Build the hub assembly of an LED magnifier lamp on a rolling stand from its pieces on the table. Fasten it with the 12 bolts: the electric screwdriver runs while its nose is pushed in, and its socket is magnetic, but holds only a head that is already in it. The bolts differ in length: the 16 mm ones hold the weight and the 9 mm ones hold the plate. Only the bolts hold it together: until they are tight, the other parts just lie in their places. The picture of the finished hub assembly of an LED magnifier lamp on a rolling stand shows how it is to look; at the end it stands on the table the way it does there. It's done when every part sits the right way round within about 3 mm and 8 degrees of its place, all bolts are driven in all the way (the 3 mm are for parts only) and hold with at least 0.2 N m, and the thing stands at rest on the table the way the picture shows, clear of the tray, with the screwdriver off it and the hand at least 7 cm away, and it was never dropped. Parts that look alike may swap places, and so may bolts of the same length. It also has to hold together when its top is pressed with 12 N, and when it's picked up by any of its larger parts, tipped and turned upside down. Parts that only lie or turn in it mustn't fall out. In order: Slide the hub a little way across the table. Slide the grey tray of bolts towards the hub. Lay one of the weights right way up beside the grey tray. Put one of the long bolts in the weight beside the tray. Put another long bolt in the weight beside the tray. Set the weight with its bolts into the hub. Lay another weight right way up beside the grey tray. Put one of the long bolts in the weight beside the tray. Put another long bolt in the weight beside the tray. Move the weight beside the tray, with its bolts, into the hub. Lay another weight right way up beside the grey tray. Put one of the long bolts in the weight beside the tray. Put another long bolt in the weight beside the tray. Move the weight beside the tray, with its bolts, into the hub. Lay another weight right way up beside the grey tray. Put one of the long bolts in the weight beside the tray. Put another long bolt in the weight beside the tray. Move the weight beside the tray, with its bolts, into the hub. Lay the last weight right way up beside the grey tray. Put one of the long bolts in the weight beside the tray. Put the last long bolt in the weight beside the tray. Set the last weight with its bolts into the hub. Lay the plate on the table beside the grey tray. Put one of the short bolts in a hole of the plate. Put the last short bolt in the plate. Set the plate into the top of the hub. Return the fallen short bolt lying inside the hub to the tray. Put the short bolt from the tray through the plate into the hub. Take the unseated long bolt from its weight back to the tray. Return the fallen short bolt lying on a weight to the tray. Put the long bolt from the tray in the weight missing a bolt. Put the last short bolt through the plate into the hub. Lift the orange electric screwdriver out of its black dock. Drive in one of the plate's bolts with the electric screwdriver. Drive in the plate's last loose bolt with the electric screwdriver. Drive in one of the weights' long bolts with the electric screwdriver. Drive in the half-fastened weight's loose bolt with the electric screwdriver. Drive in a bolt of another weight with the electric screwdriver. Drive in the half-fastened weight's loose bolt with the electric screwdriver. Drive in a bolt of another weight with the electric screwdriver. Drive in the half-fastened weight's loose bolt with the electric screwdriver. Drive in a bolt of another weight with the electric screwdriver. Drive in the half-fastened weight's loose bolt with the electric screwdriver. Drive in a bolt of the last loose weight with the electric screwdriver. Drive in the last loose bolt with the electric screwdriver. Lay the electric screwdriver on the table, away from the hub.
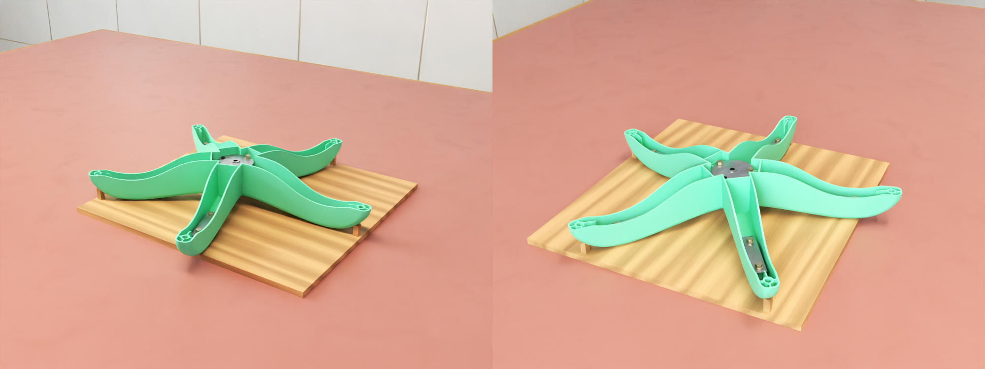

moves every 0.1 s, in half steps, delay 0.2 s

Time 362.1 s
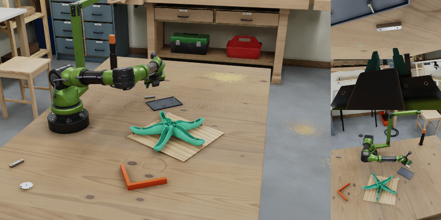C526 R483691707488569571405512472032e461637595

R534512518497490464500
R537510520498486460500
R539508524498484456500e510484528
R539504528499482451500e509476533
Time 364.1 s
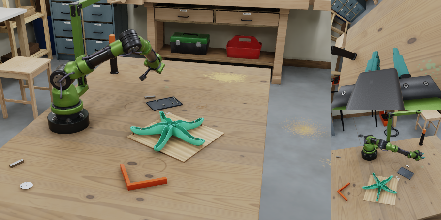C526 R484684747495549587591539483032e464615635

R457528471478438464500
R470532458473444468500e482480534
R486532450468450472500
R502530439465456474500e483484529
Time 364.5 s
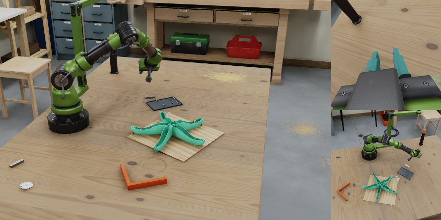C526 R471690744471567569594506534032e460608645

R517524435461462476500e483486525
R531518429456470476500e482486527
R542508427456476473500
R551498424456482473500e480484523
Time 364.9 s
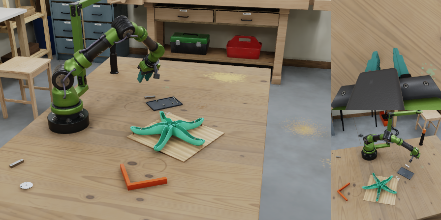C526 R472696730468587537579503561032e456605652

R557486425456486473500e485488519
R562476429457490471500
R563466434457494471500e481488521
R563458439460498471500
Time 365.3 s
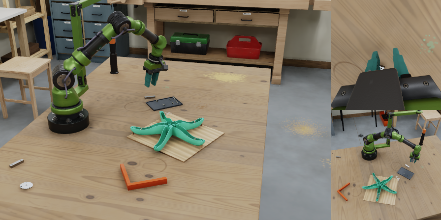C526 R484694713485599502571509569032e451601656

R561452442462502470500e484490516
R555446450465504469500
R550442454470506470500e485492512
R546438461473506472500
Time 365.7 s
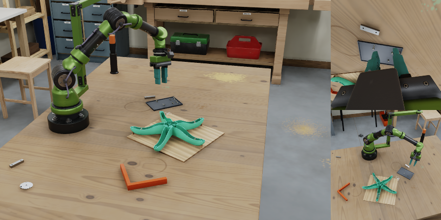C526 R496686701505597476573513567032e449599659

R541440465475506473500e489494509
R534442470479508474500
R528446476482508476500
R522450478484506480500e491496506
